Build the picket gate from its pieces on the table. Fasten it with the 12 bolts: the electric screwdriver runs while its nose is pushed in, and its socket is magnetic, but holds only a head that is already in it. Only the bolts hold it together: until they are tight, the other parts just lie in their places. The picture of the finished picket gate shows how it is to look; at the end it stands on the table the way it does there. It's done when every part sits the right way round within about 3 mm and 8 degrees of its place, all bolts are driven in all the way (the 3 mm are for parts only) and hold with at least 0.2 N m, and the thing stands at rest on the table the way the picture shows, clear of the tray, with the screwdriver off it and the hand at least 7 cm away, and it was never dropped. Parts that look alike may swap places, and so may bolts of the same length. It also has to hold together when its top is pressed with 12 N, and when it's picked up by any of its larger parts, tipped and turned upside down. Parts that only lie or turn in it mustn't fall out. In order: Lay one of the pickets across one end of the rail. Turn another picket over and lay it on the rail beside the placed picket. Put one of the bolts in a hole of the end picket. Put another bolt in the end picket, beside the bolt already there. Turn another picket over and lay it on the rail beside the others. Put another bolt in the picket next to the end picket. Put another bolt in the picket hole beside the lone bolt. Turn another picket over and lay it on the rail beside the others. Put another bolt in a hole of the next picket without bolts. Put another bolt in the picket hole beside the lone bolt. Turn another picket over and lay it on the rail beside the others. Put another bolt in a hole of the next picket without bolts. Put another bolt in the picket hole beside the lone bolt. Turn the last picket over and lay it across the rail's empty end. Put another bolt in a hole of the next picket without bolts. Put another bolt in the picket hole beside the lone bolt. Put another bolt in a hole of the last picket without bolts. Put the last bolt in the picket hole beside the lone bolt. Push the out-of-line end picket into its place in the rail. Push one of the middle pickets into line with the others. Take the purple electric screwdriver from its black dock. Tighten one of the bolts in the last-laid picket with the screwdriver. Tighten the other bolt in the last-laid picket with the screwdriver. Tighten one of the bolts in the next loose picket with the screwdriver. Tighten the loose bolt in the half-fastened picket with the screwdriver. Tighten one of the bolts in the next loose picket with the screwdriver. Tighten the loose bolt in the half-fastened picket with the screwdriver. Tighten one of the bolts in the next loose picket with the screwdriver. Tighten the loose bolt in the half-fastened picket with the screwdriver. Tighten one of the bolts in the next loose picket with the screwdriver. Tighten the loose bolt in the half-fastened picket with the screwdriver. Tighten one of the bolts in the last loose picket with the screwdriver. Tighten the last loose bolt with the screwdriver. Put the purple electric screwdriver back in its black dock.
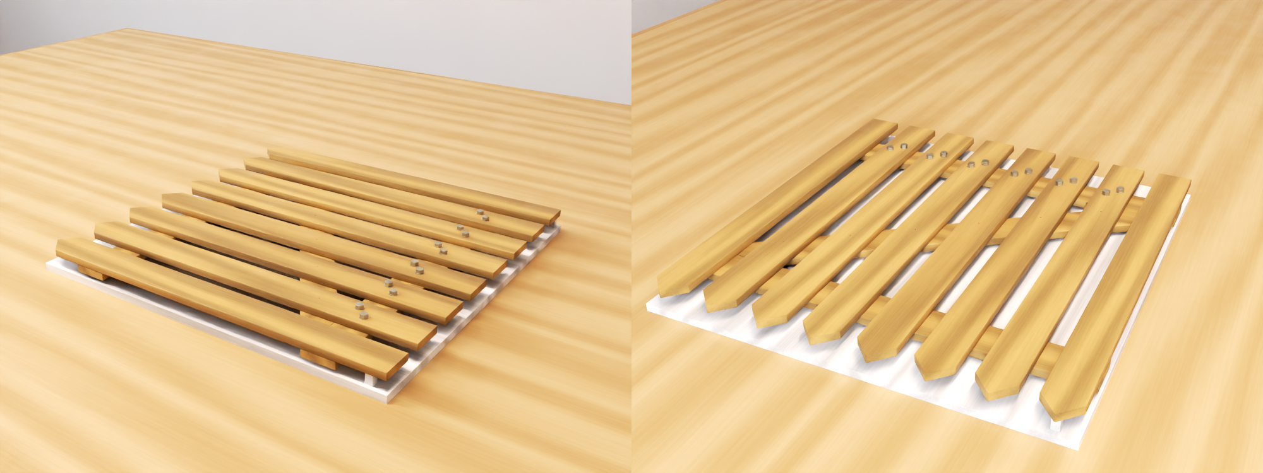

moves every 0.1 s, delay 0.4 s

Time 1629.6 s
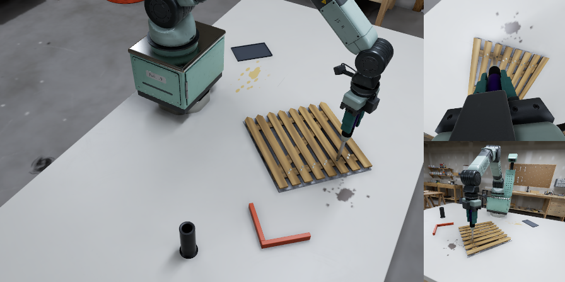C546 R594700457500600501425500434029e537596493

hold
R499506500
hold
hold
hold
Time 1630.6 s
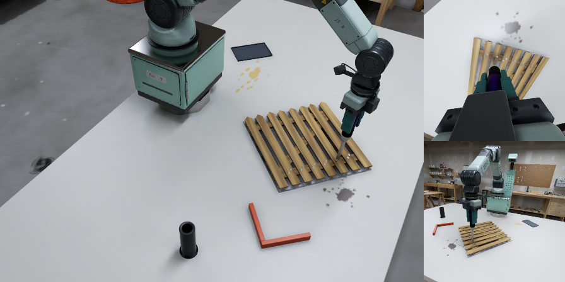C546 R594700457500600501425500434029e537596493

hold
hold
hold
hold
hold
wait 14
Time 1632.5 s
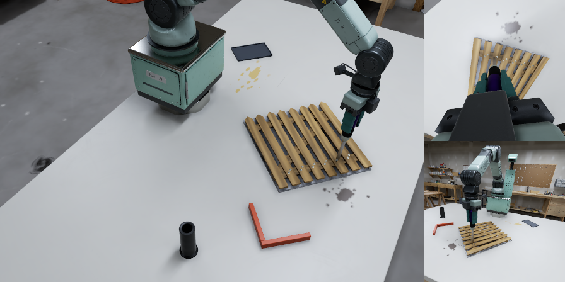C546 R594700457500600501425500434029e537596493

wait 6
R499504500
R499502500
R499501500
R499501500
R499494500
R499488499
R498489496
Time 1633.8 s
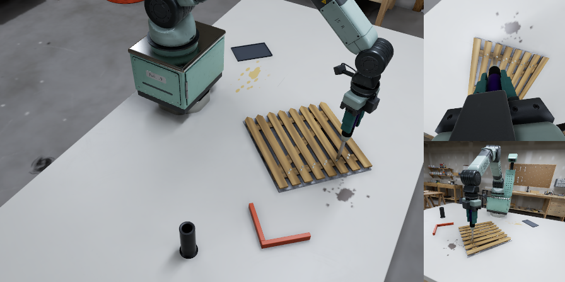C546 R594699457500600501425500434029e537596493

R496495493
R496501494
R497502496
R499501498
hold
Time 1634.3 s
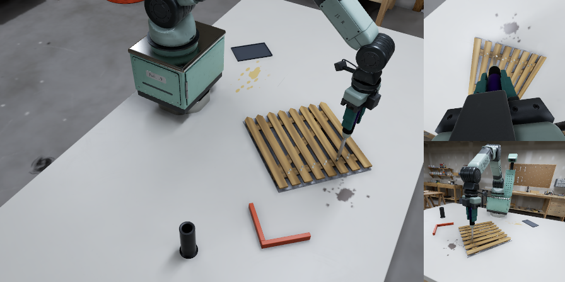C546 R593696455500600501425500434029e535594493

hold
hold
hold
hold
hold
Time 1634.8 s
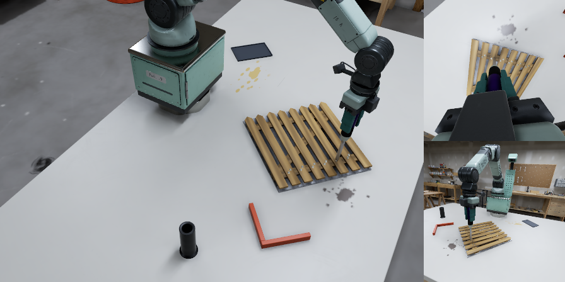C546 R592697454500600501425500434029e535595492

hold
hold
hold
hold
hold
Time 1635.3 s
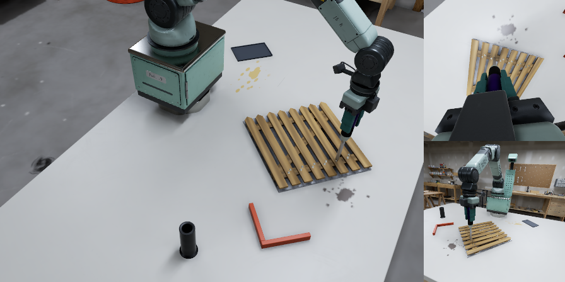C546 R592697454500600501425500434029e535595492

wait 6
R500501500
R500503500
R500504500
R500504500
R500505500500501500500
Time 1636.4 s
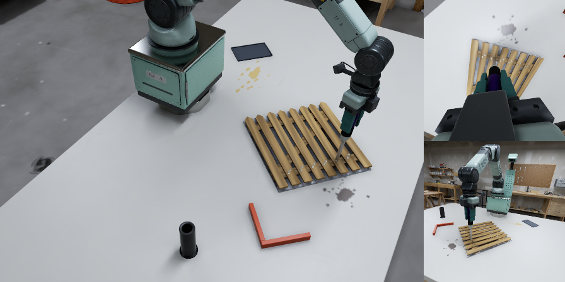C546 R592697454500600501425500434029e535595492

hold
hold
hold
hold
R500504500
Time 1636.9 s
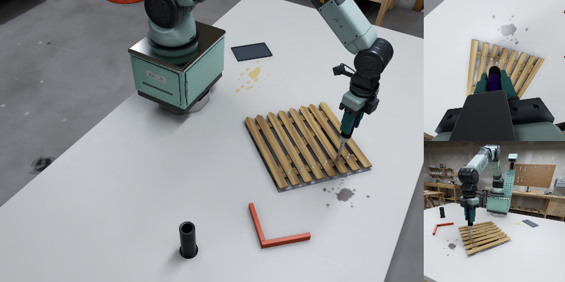C546 R592698454500600501424500435029e536595492

hold
hold
hold
hold
hold
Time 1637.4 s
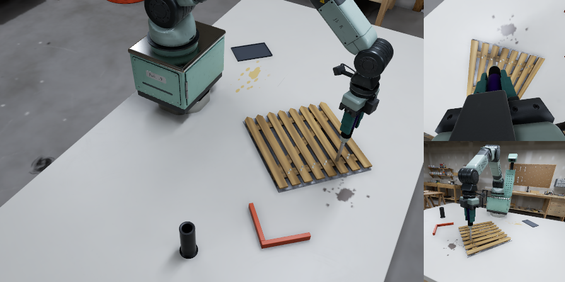C546 R592698454500600501424500435029e536595492

R500504500
hold
hold
hold
hold
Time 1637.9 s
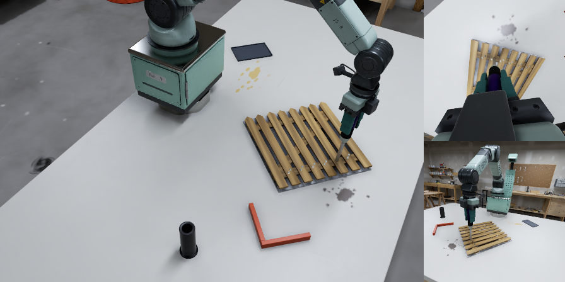C546 R592698454500600501424500435029e536596492

hold
hold
R500504500
hold
hold
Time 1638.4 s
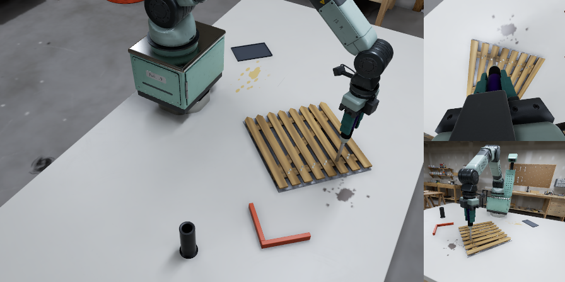C546 R592699454500600501424500435029e536596492

hold
hold
hold
hold
hold
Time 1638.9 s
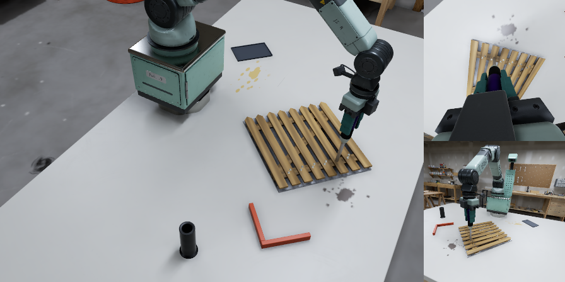C546 R592699454500600501424500435029e536596492

hold
hold
R500503500
R500504500
R500505500
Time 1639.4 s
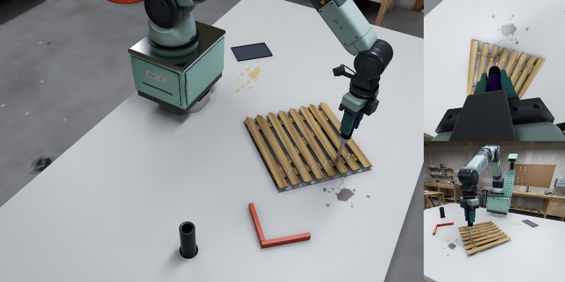C546 R592699454500600501424500435029e536596492

R500506500
hold
hold
R500505500
R500506500
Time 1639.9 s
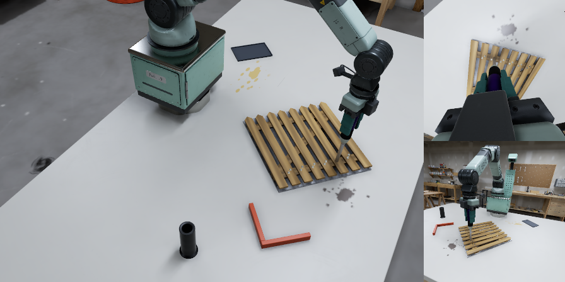C546 R592699454500600501424500435029e536596492

hold
R500506500
hold
hold
hold
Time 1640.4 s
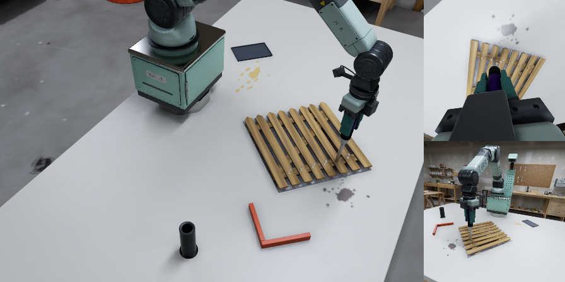C546 R592700454500600501424500435029e536596492

hold
R499506500
hold
hold
R500507500
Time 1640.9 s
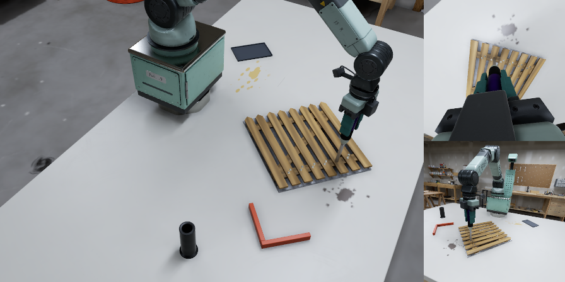C546 R592700454499600501425500434029e536596492

hold
R500506500
hold
hold
hold
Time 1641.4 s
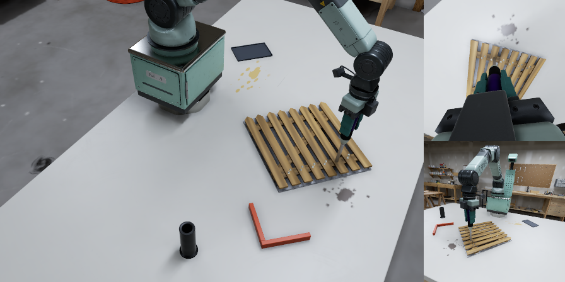C546 R592700454499600501424500435029e536596492

hold
hold
hold
hold
hold
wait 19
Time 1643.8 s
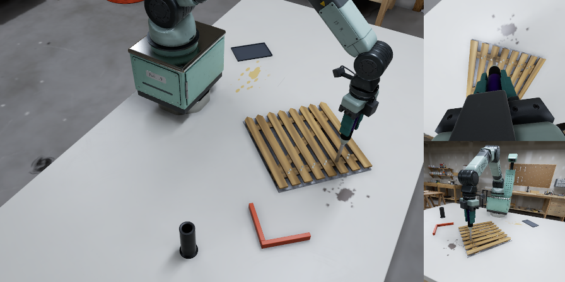C546 R592700454499600501424500435029e536596492

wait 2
R499503500
R499501500
hold
R500500500
R500493500
R502488500
R506488502
R510495506
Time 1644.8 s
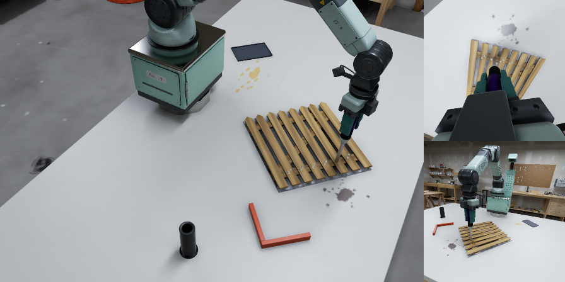C546 R592699454500600501424500435029e536596492

R517499510500499500500
R521499511
R520500510
R514501508
R507501505
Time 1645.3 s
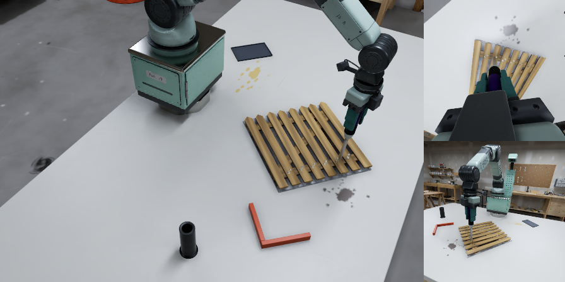C546 R595696455500600501424500435029e536595493

R503501501
R501501500
hold
hold
hold
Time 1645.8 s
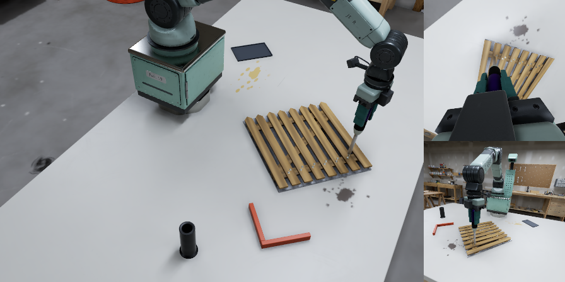C546 R603696459500600500425500434029e540600495

hold
hold
hold
hold
hold
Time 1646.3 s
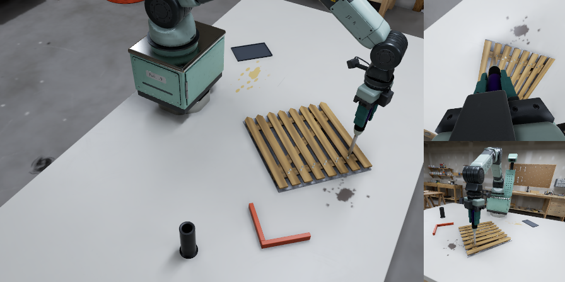C546 R603697459500600501425500434029e540600495

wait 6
R500501500
R500504500
R500505500
R500506501
hold
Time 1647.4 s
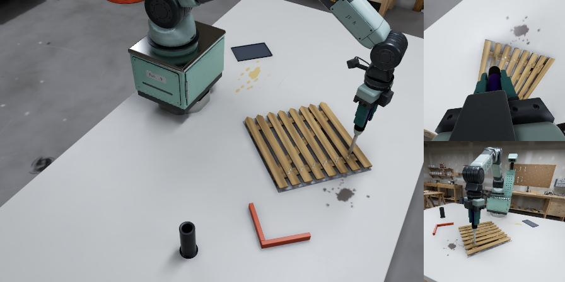C546 R603697459500600500425500434029e540600495

R500503501
hold
R500504501
hold
hold
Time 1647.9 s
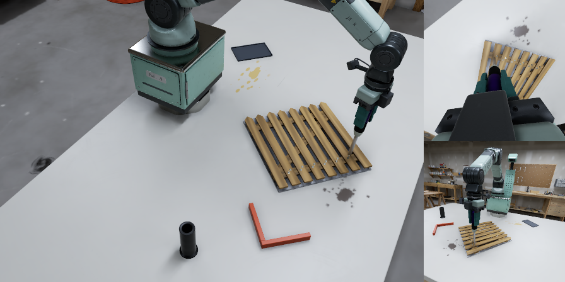C546 R603698459500600500425500434029e541601495

R500504501
hold
hold
R501504501
hold
